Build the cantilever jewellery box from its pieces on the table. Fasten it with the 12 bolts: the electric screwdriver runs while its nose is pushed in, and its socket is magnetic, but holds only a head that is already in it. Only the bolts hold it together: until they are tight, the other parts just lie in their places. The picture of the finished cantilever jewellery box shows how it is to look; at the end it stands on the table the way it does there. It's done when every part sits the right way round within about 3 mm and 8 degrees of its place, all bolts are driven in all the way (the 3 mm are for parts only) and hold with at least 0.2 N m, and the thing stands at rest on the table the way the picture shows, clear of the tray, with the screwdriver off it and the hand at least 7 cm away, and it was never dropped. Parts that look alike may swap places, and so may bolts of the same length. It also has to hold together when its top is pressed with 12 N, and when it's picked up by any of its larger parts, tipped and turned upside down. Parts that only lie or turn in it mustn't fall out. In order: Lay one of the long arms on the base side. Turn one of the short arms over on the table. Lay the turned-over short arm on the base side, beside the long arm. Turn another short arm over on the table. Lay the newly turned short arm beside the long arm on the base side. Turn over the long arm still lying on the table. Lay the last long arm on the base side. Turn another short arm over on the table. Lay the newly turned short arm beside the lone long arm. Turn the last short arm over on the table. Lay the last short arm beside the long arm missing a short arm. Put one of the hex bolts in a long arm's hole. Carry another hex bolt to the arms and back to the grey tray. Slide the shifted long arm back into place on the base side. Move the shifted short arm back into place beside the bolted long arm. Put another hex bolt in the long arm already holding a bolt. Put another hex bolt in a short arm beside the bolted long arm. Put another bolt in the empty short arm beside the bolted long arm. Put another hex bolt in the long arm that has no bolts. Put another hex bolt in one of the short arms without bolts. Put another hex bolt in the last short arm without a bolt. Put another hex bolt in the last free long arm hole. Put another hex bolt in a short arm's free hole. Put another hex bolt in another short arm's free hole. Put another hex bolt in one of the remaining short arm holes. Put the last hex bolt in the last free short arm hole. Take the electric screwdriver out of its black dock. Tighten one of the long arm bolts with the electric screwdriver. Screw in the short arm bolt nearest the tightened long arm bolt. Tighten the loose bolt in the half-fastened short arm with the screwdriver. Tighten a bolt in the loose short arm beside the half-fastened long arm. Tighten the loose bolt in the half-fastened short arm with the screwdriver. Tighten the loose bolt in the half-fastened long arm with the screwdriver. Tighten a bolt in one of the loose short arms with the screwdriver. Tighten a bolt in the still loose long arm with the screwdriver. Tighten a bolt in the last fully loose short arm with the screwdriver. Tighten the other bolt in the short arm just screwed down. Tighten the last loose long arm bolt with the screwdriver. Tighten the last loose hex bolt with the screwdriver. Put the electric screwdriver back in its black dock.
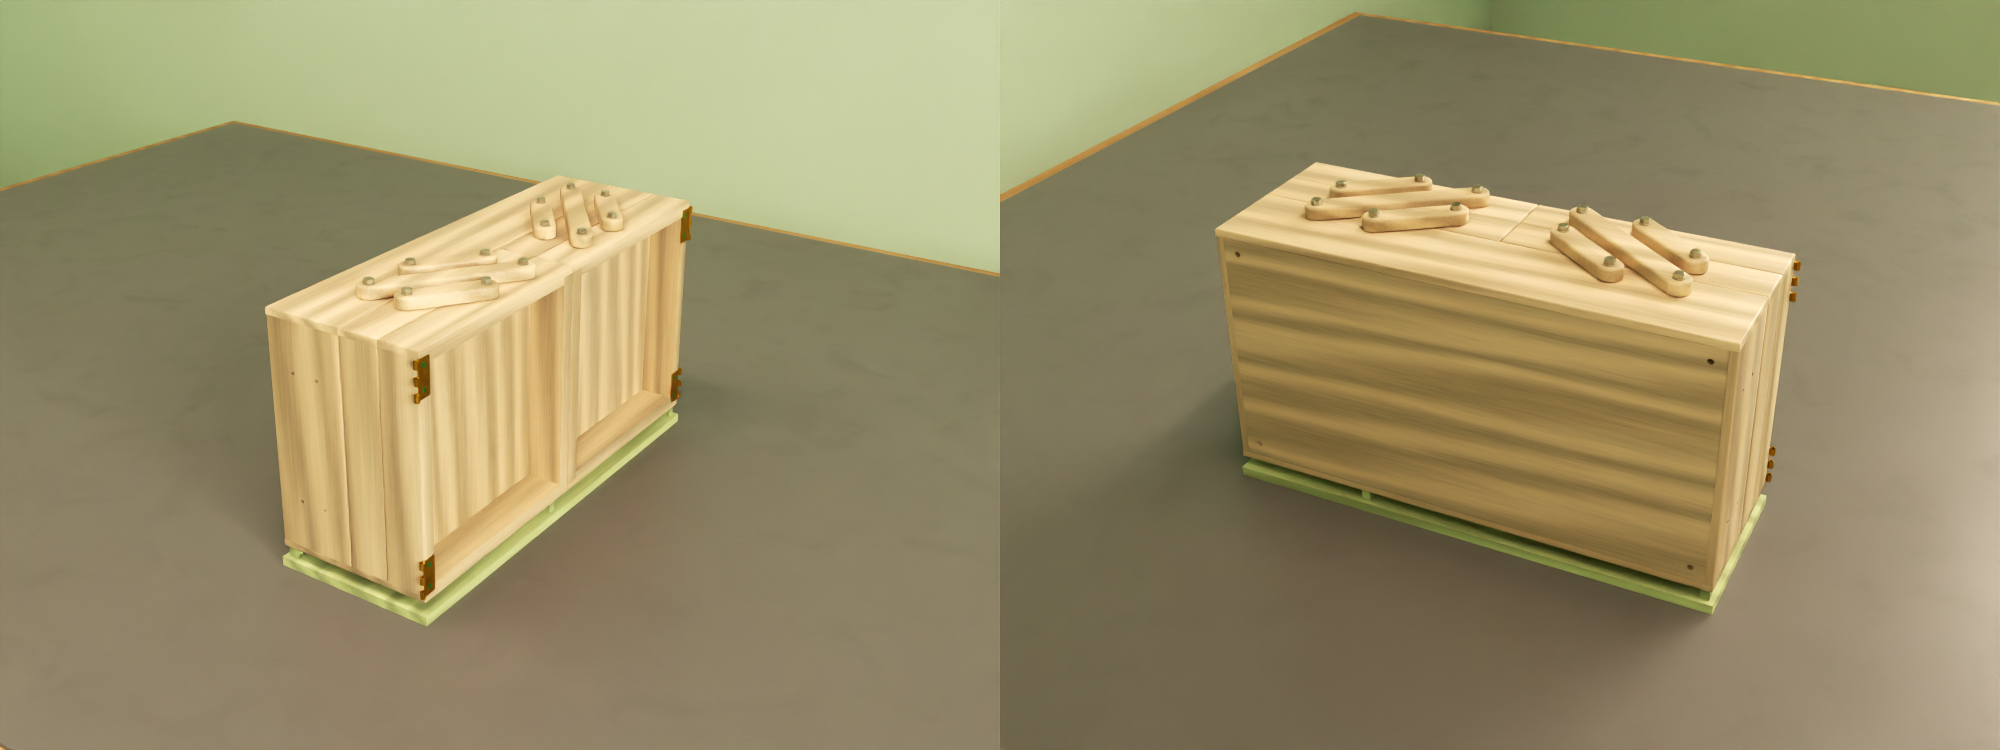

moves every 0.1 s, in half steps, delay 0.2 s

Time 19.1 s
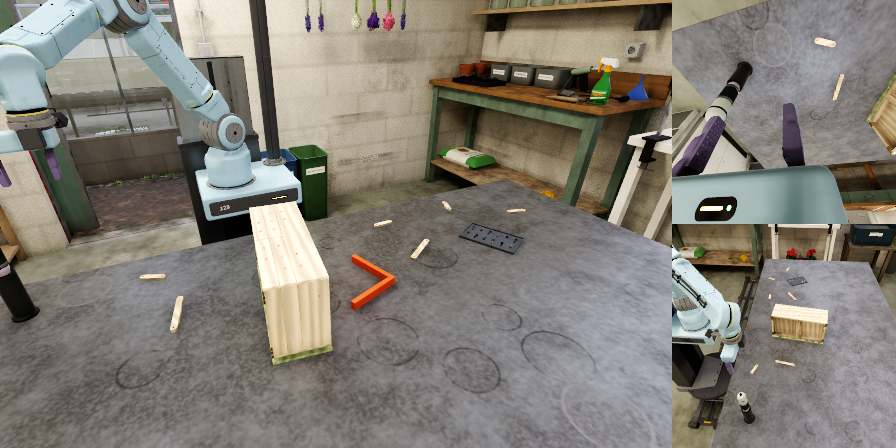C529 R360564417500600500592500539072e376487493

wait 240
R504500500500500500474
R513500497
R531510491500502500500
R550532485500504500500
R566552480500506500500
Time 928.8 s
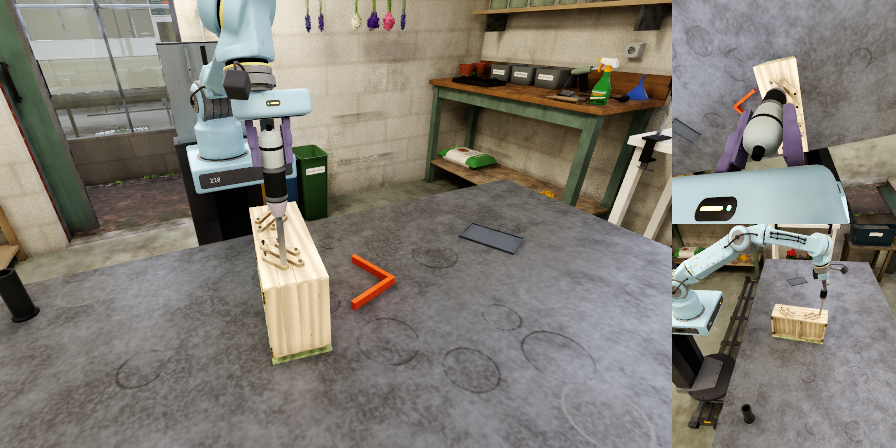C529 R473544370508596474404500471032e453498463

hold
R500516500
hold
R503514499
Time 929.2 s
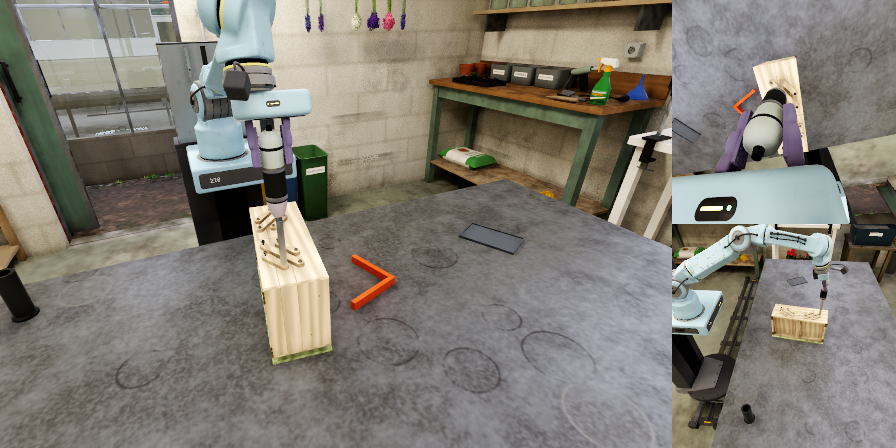C529 R473544370508596474404500471032e453498463

hold
R501514498
hold
R501516498
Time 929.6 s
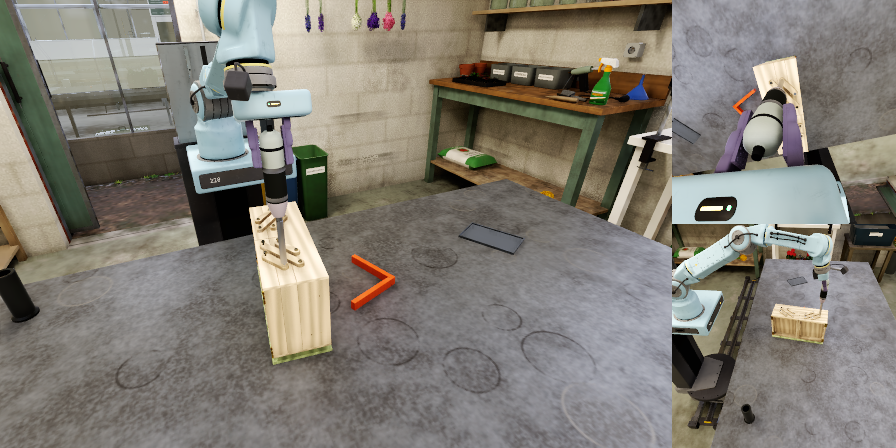C529 R473544370508596474404500471032e453499463

hold
hold
hold
hold
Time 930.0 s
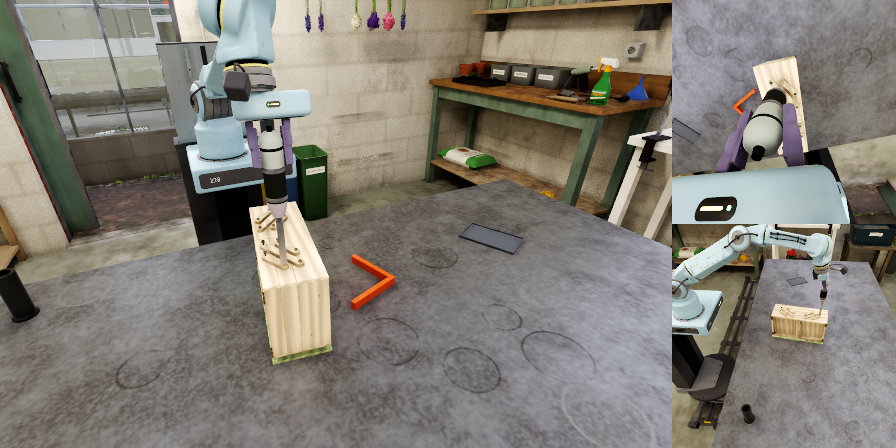C529 R473544370508596474404500471032e453499463

hold
hold
hold
hold
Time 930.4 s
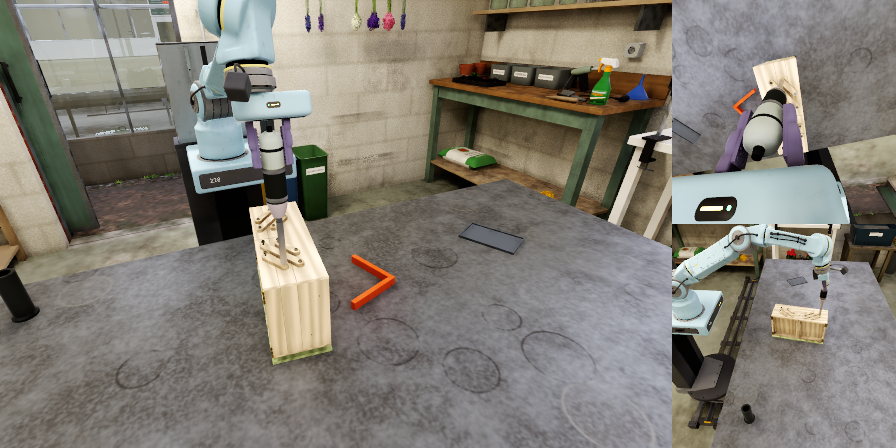C529 R473545370508596474404500471032e453499463

hold
R500514500
R500516500
hold
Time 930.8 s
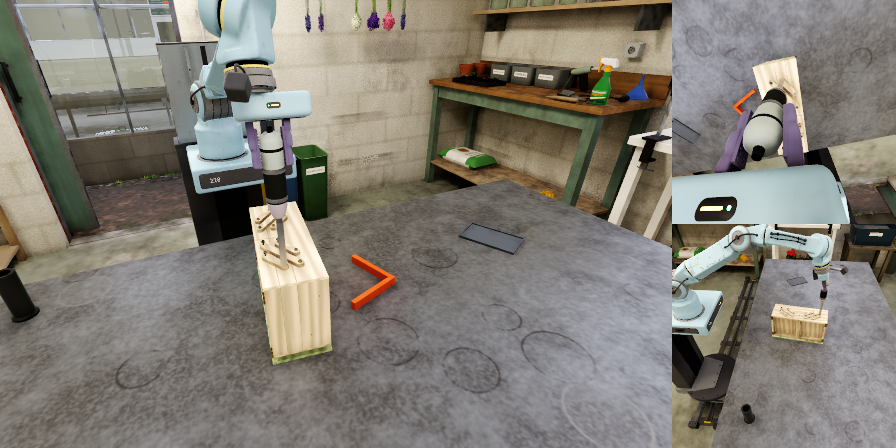C529 R473545370508596474404500471032e453498463

hold
R501514498
hold
R501514498
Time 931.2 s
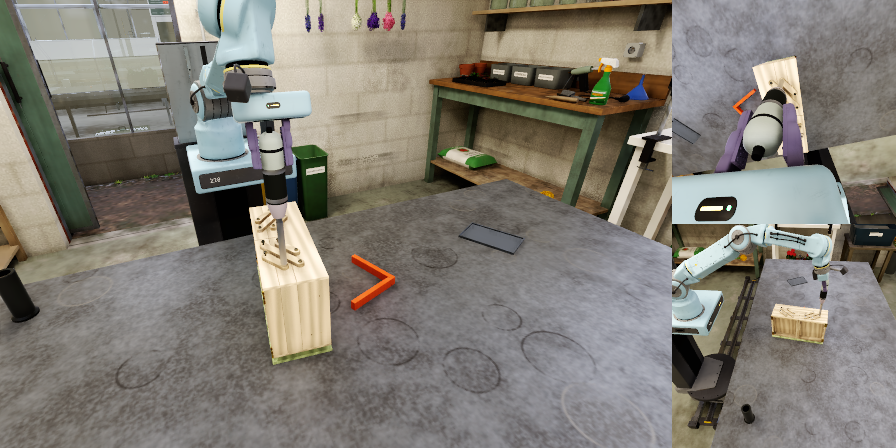C529 R473545370508596474404500471032e453498463

hold
R501516498
hold
hold
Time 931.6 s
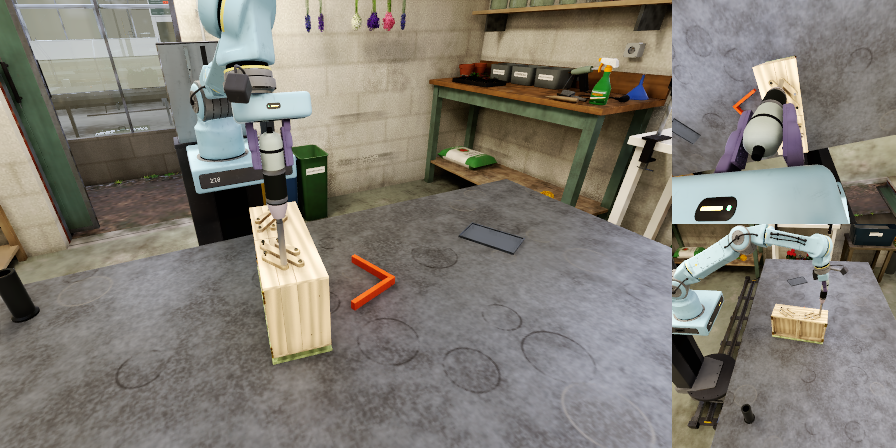C529 R473545370508596474404500471032e453499463

hold
R500514500
hold
hold
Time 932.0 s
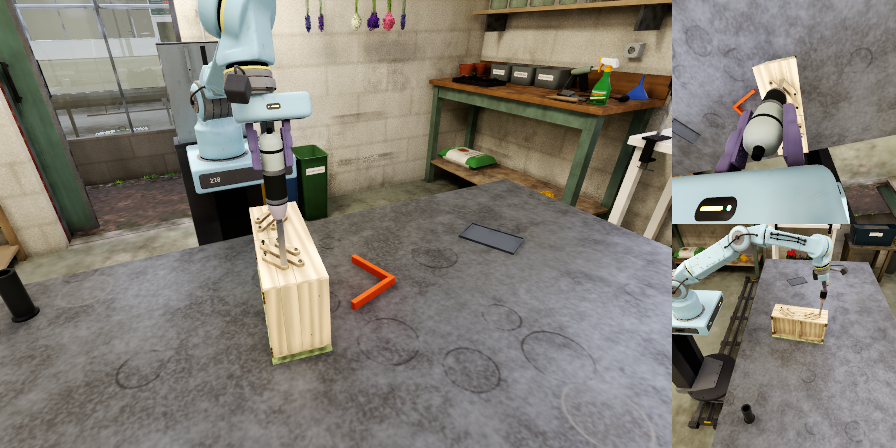C529 R473545370508596474404500471032e453499463

R501514498
R501516498
hold
hold
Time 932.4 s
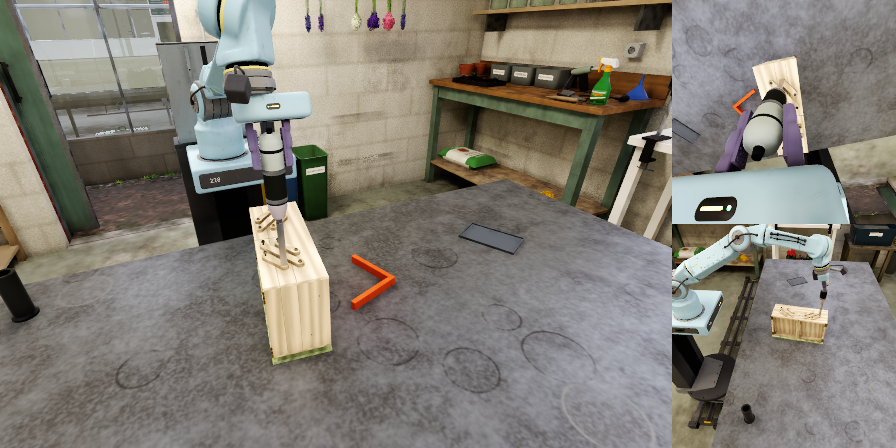C529 R473545370508596474404500471032e453499463

hold
hold
hold
hold
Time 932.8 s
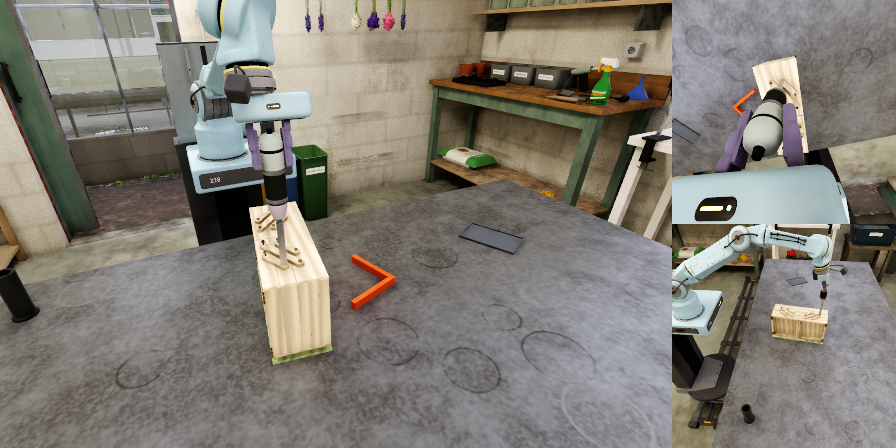C529 R473545370508596474404500471032e453499463

hold
hold
hold
hold
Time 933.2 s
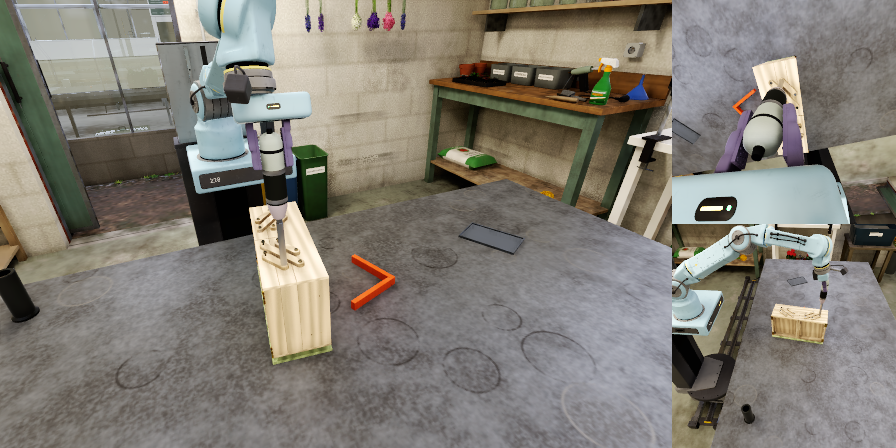C529 R473545370508596474404500471032e453499463

hold
hold
hold
hold
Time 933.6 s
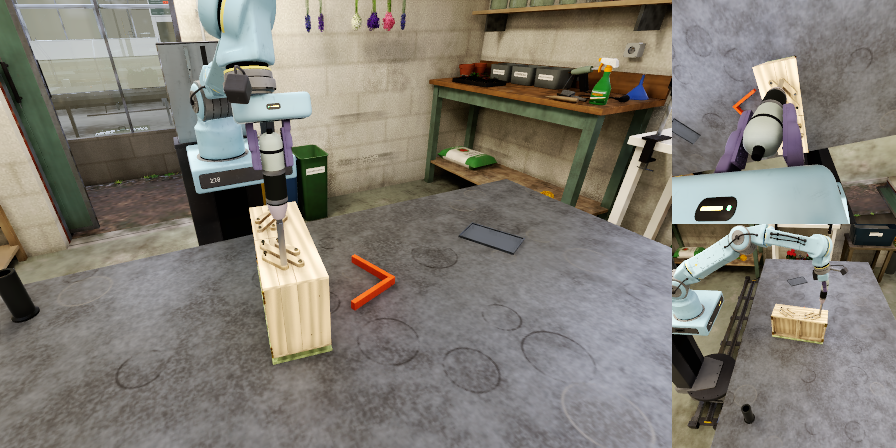C529 R473545370508596474404500471032e453499463

R501510498
R501498498
R500486500
R500478500
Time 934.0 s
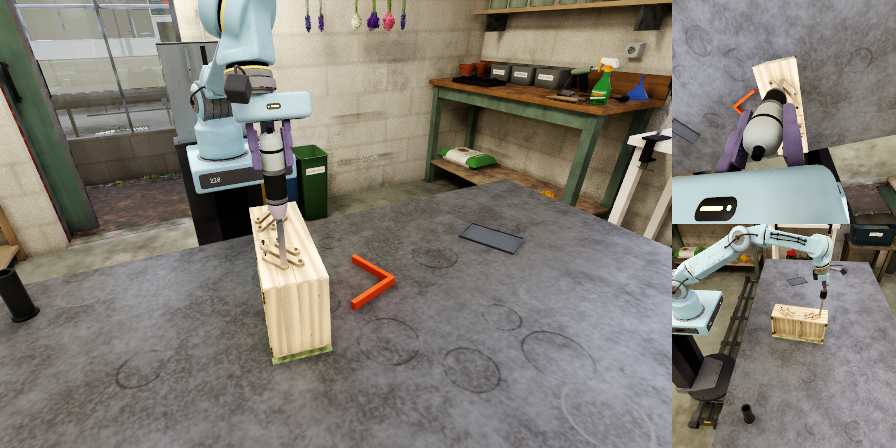C529 R473544370508596475404500471032e453499463

R489474508
R470482523
R463494533
R467498530
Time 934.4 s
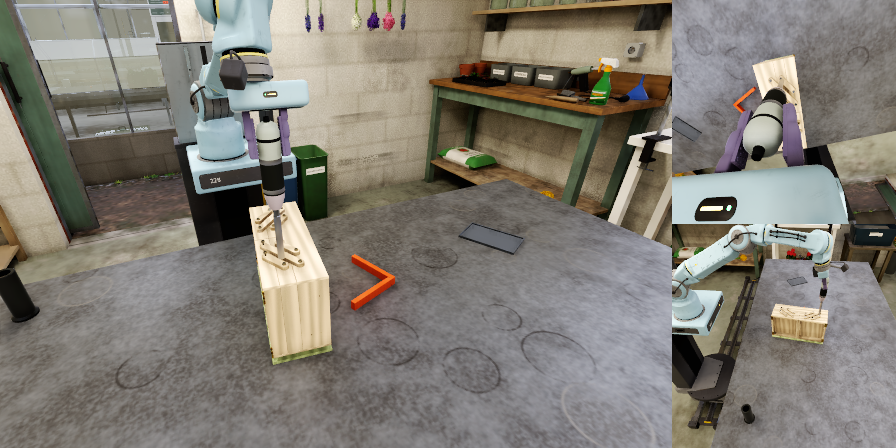C529 R470541372508596475404500471032e452495465

R475500523
R484500514
R492498507
hold
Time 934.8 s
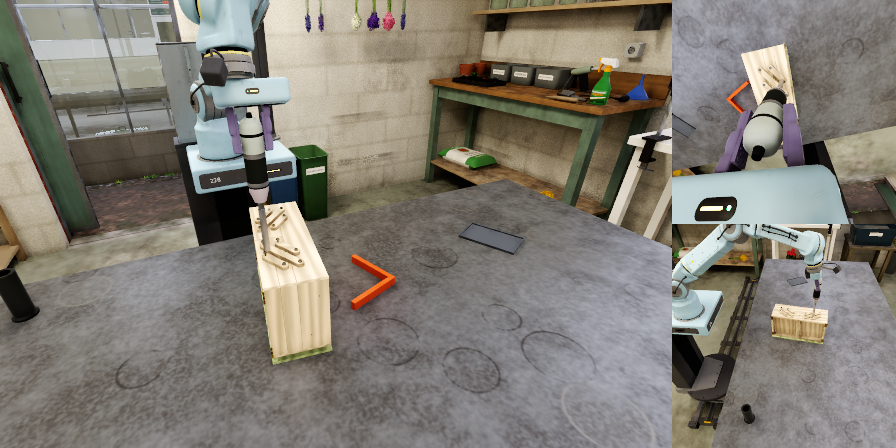C529 R465541377508596475404500472032e452487471

hold
hold
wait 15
R500504500
R499510502
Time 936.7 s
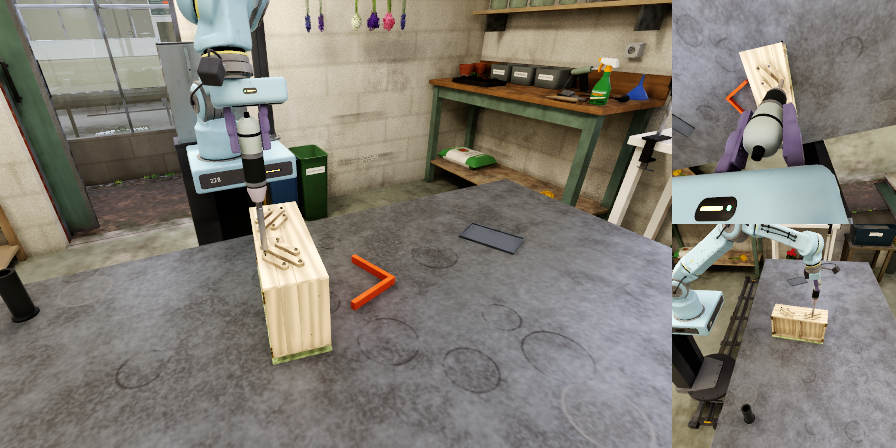C529 R464541377507597475404500472032e452487471

R499510502
R502504501
R502508501
R500510500
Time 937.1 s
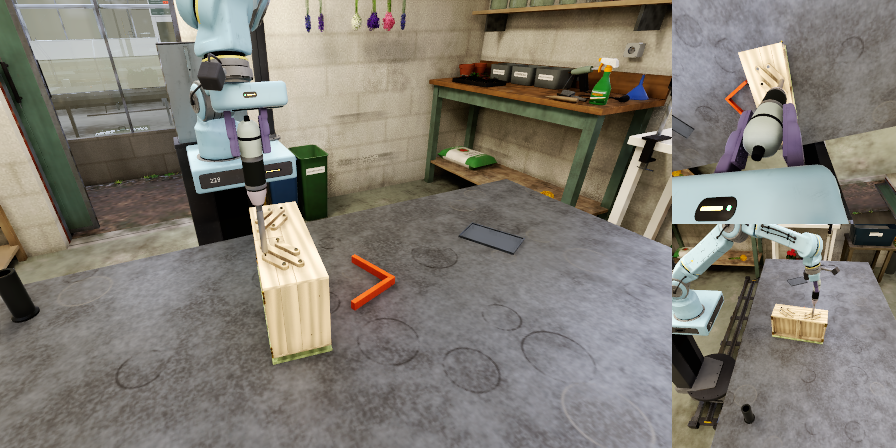C529 R464542377508596475404500472032e452487471

R500510500
R500510500
R502510501
R502510501
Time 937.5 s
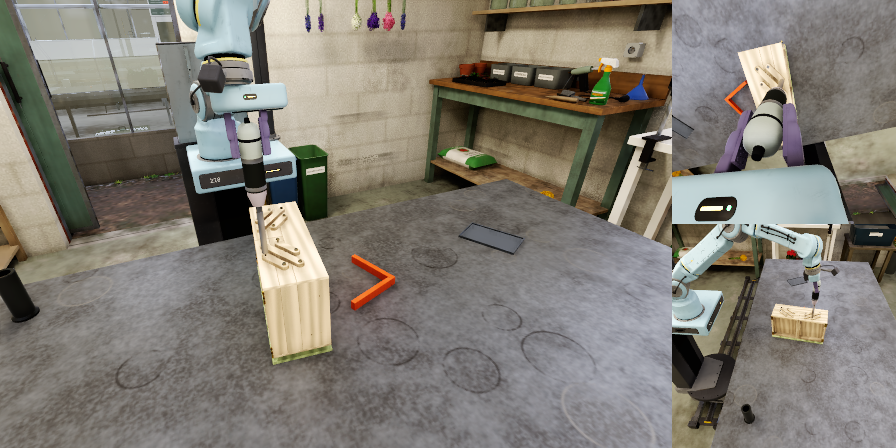C529 R464543377508596474404500472032e452487471

R502512501
hold
R500512500
hold
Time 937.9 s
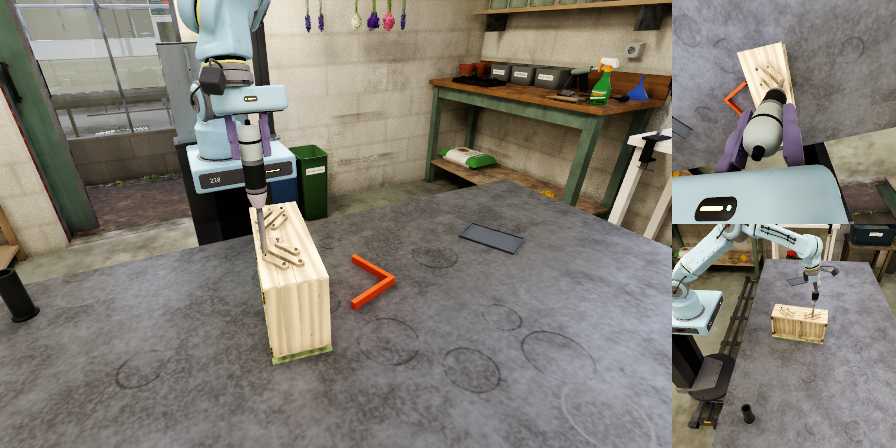C529 R464544378508596474404500472032e452487472

hold
R502512501
hold
R503514499
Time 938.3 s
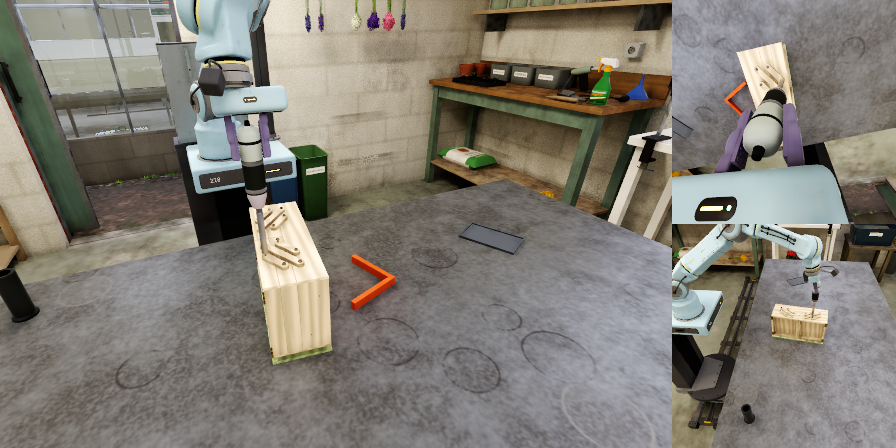C529 R464544378508596474404500472032e452487472

hold
hold
hold
hold
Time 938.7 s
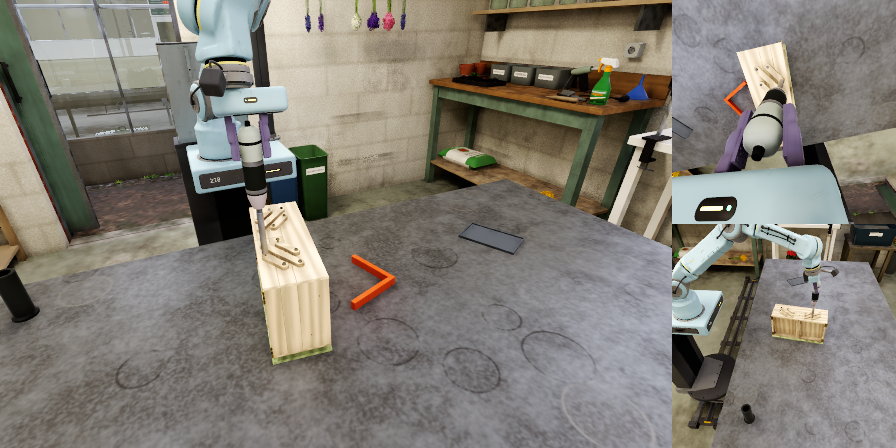C529 R464544378508596474404500472032e452487471

hold
R502514501
hold
hold
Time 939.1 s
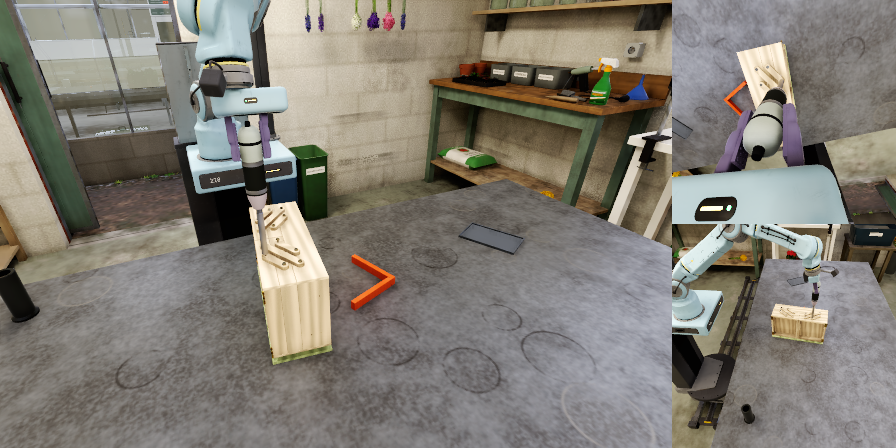C529 R464544378508596474404500472032e452487472

hold
hold
R501514498
hold
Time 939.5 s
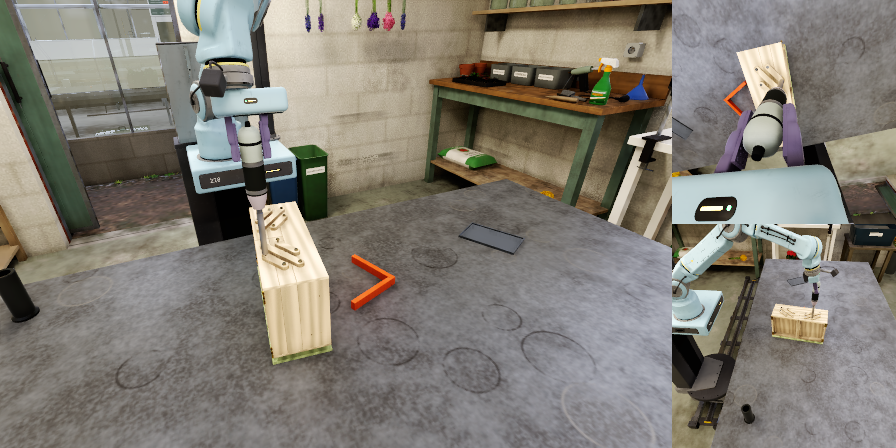C529 R464544378508596474404500472032e453487472

hold
R502514501
hold
hold
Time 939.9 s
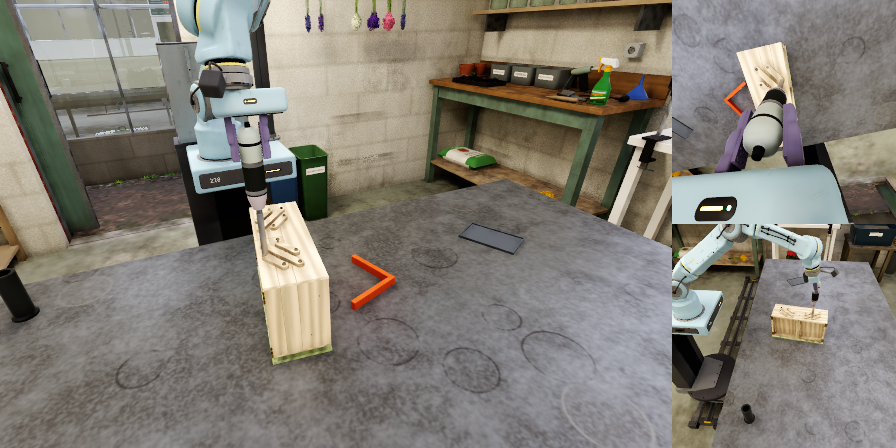C529 R464545378508596474404500472032e452487471

hold
hold
R503514499
hold
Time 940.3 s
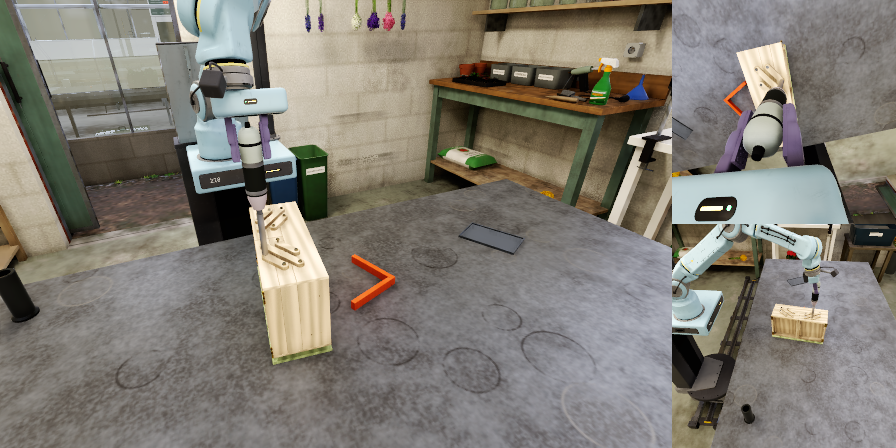C529 R464545378508596474404500472032e453487472

hold
R500514500
hold
hold
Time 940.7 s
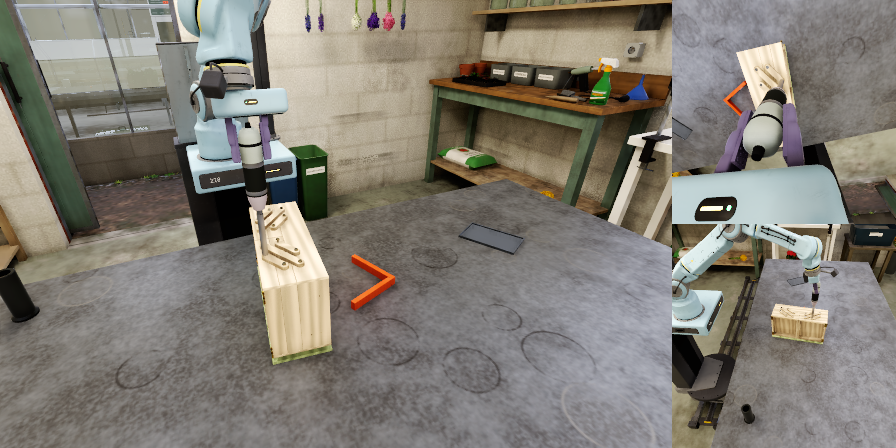C529 R464545378508596474404500472032e453487472

R503514499
hold
hold
hold
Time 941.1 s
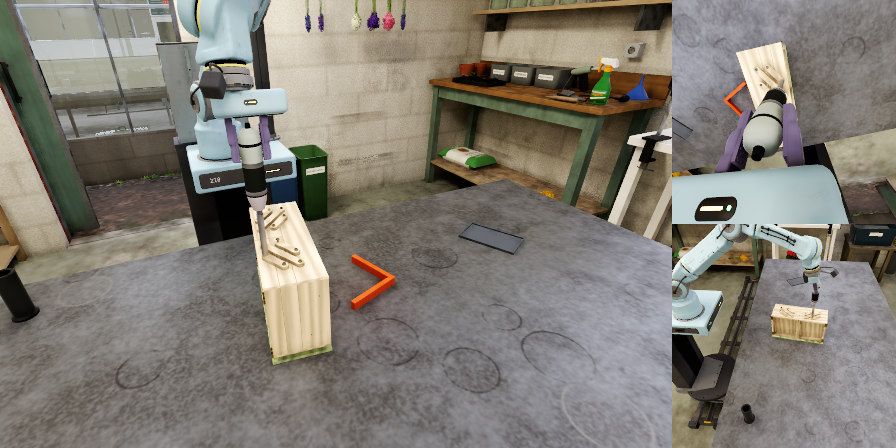C529 R464545378508596474404500472032e453487471

hold
R502514501
hold
hold
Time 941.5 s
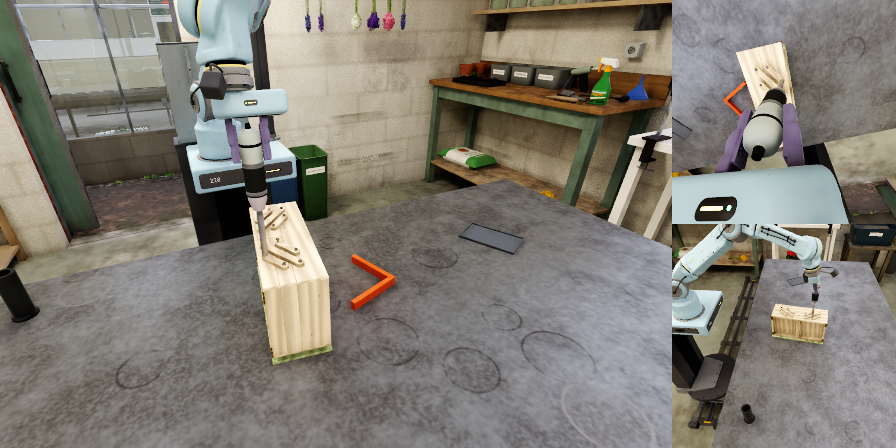C529 R464545378508596474404500472032e453487472

R501514498
hold
hold
R502516501
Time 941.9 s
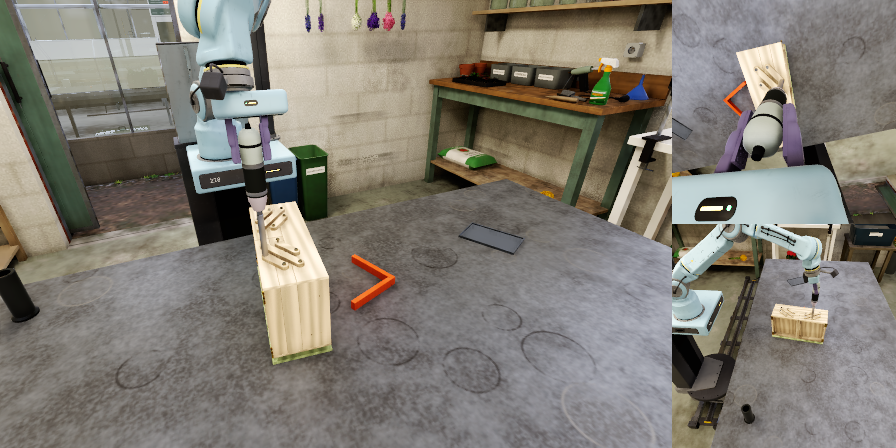C529 R464545378508596474404500471032e453487471

R502514501
hold
hold
hold
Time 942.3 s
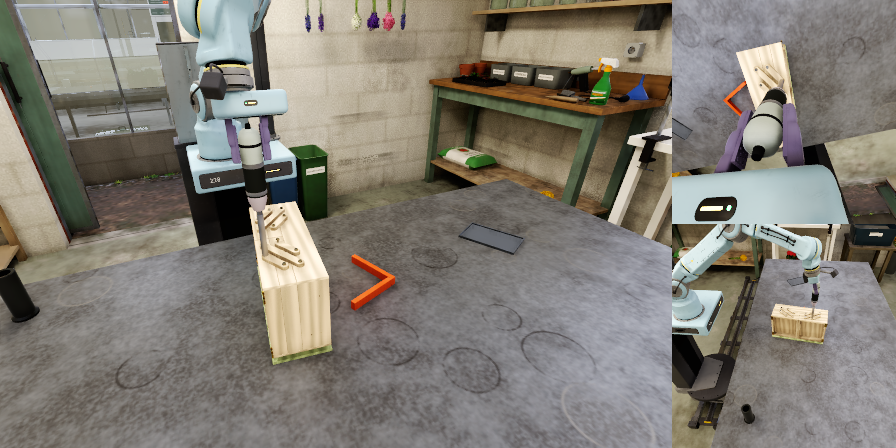C529 R464545378508596474404500472032e453487472

hold
hold
Re511512497
hold
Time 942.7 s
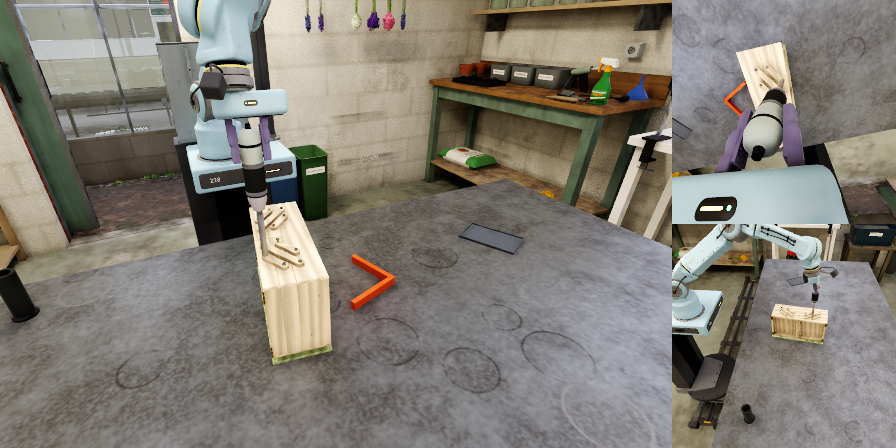C529 R464545378508596474404500472032e453487472

hold
hold
hold
hold
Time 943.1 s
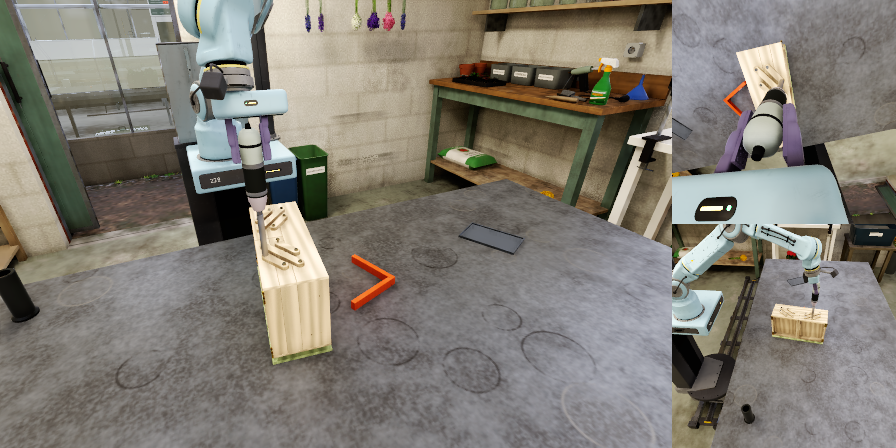C529 R464545378508596474404500471032e454488472

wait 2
R503512499
R501502498
R500492500
R500482500
R499476506
R492476525
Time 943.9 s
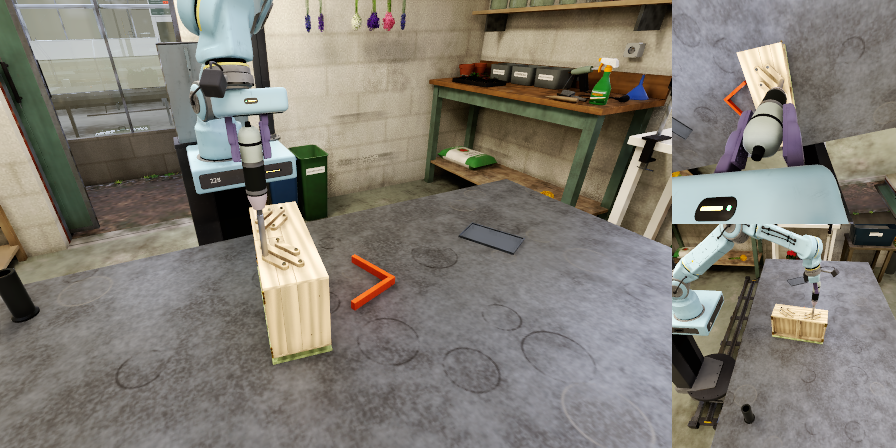C529 R464544377507596474404500472032e454488472

R486488540
R490498537
R493498528
R495498518
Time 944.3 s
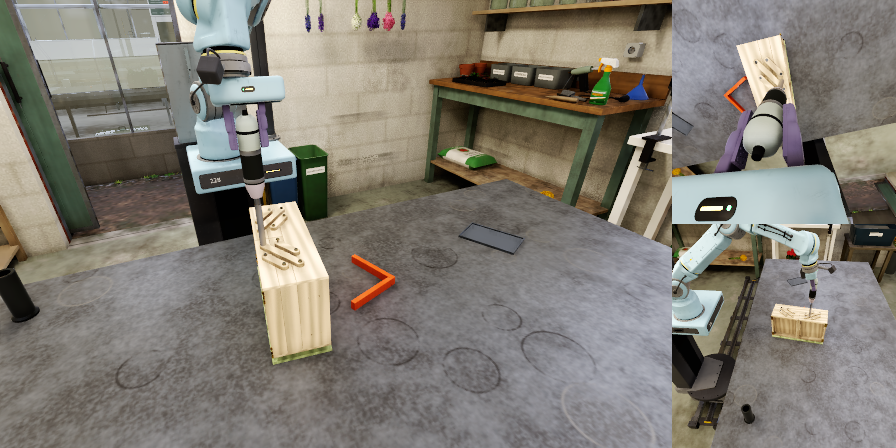C529 R462541383508596475404500471032e454482478

R498498513
hold
R501498503
hold
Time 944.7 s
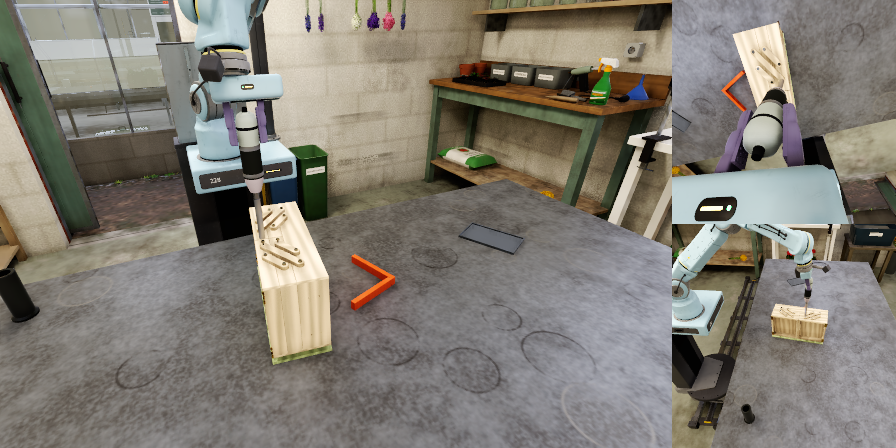C529 R461541387507597475404500472032e454480480

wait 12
R500498500
hold
hold
R500504500
R500508500
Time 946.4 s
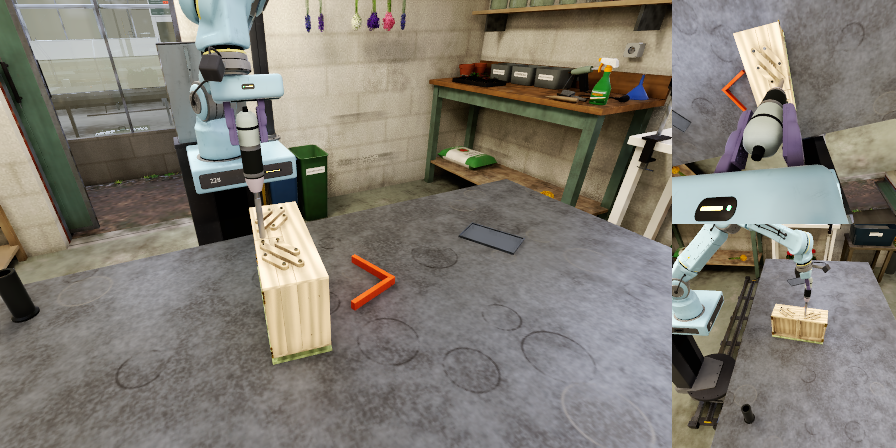C529 R462541387507597475404500472032e454480480

R500508500
R500506500
R500506500
R500510500
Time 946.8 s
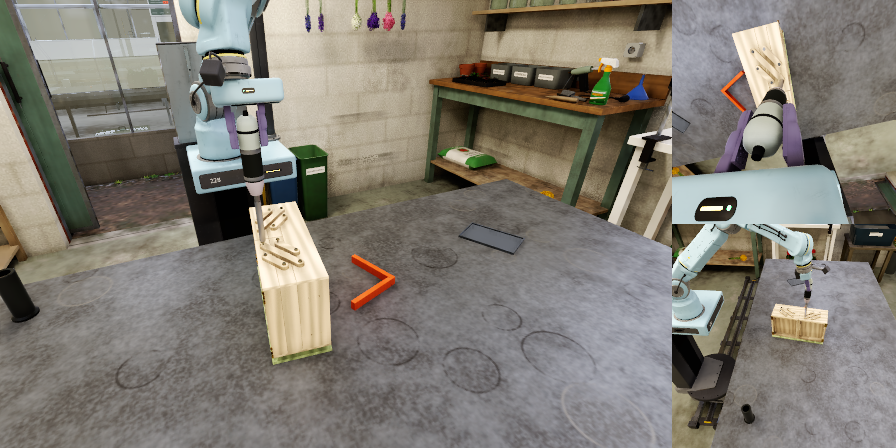C529 R462542387508596475404500472032e454480480

hold
R500508500
R500510500
R500512500
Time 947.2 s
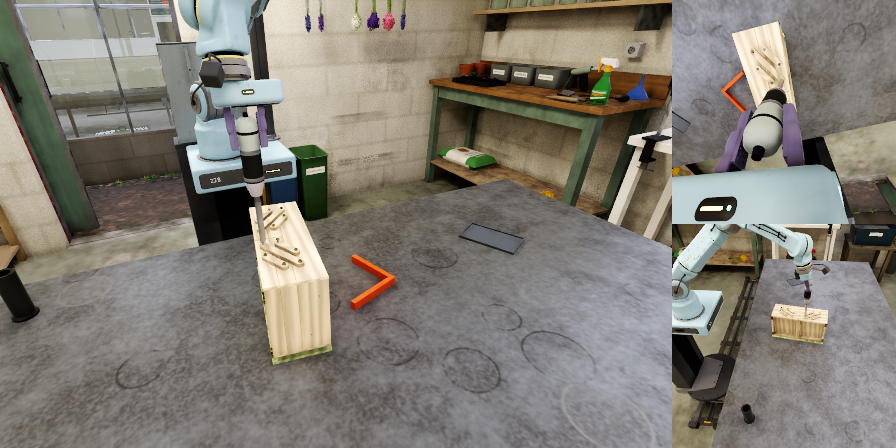C529 R462543386508596474404501472032e454480480

hold
hold
R503510499
R500510500
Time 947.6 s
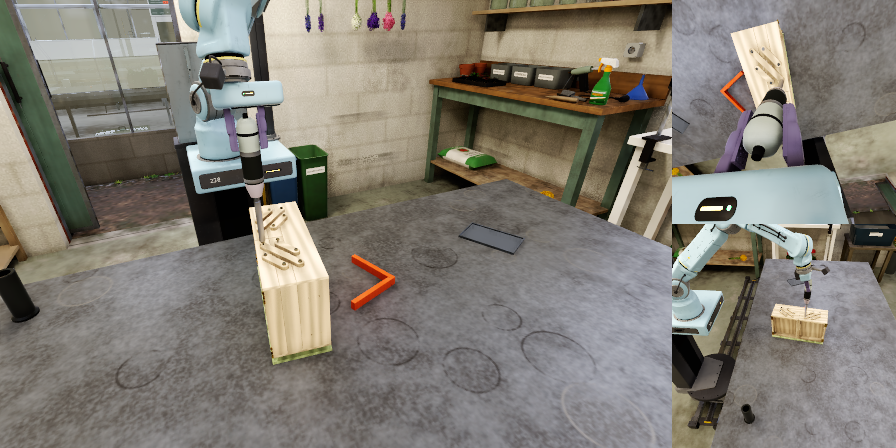C529 R461543387508596474404500472032e454480480

R500510500
R500510500
hold
R503512499
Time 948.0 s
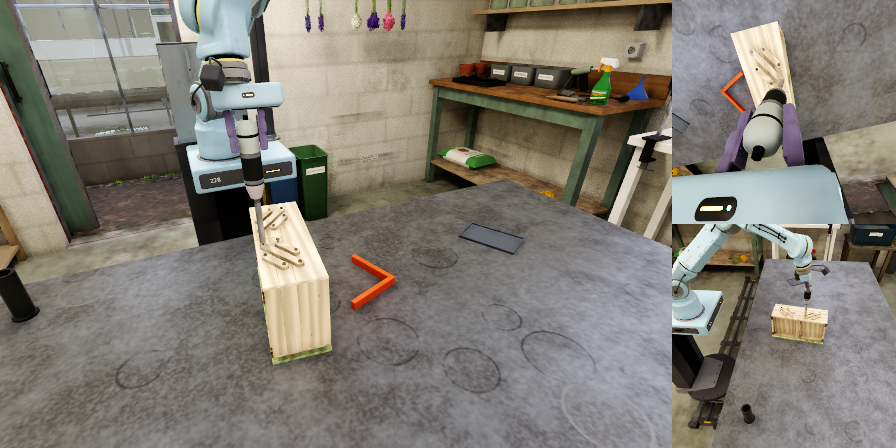C529 R461544386508596474404500472032e454480480

hold
hold
R500512500
hold
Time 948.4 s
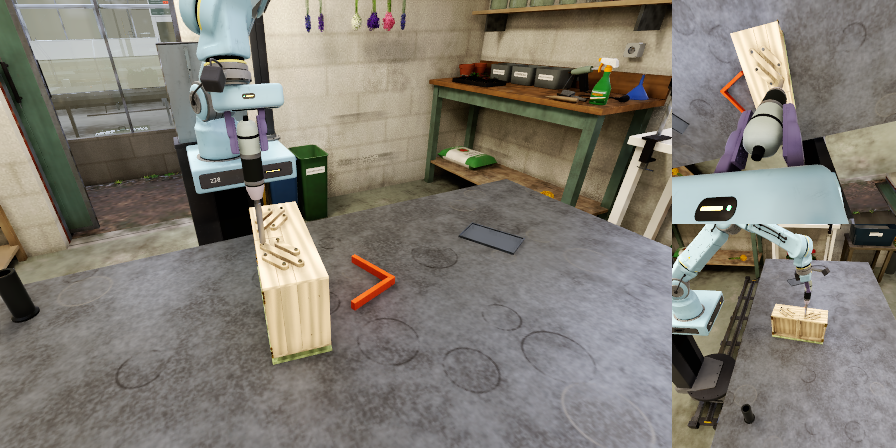C529 R461544386508596475404500472032e454481480

hold
hold
R503512499
hold
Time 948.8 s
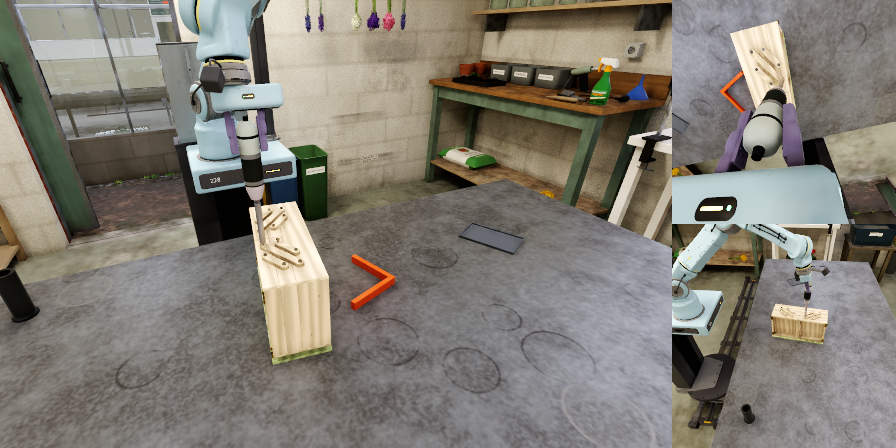C529 R461544386508596474404500472032e454481480

hold
R500512500
hold
hold
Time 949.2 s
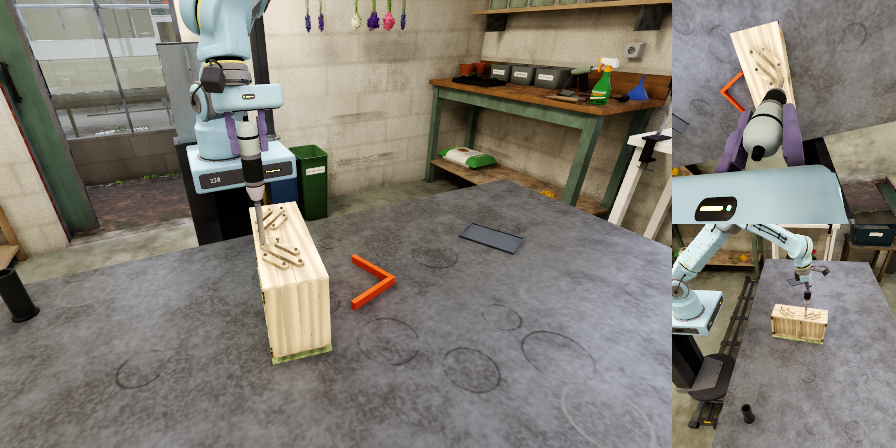C529 R461544386508596474404500472032e454481480

R503514499
hold
R502512501
hold
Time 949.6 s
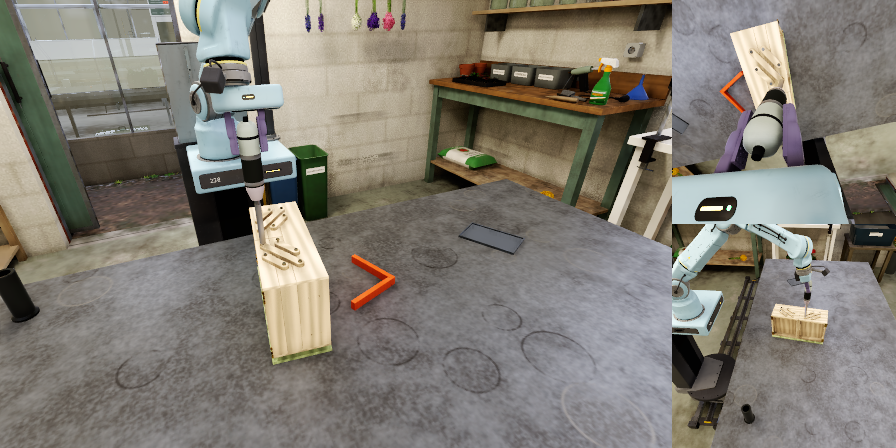C529 R461544386508596474404500472032e454481480

hold
R501512498
hold
hold
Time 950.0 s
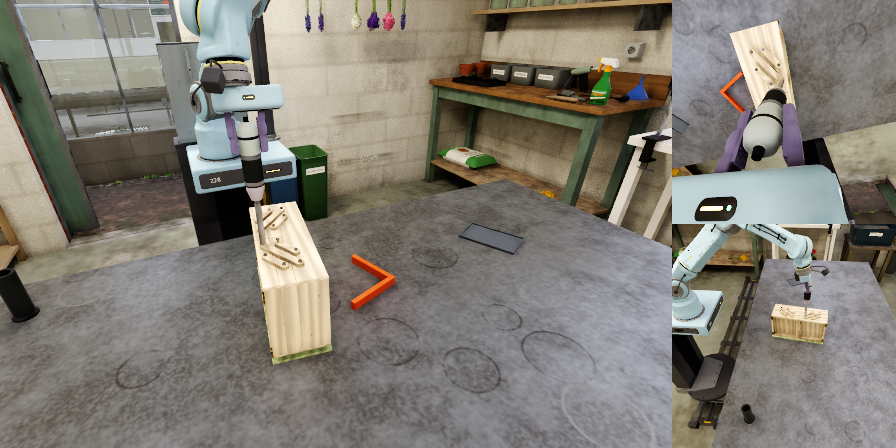C529 R461545387508596474404500472032e454481480

R502512501
hold
hold
R501514498
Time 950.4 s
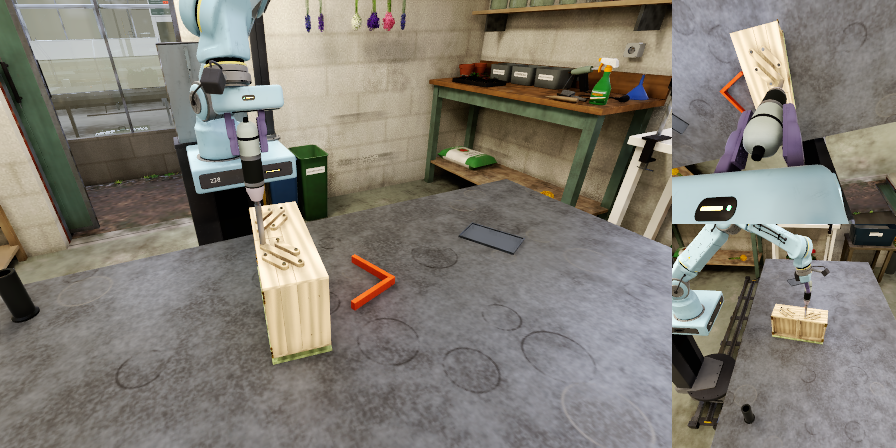C529 R461545387508596474404500472032e454481480

hold
hold
R502512501
hold
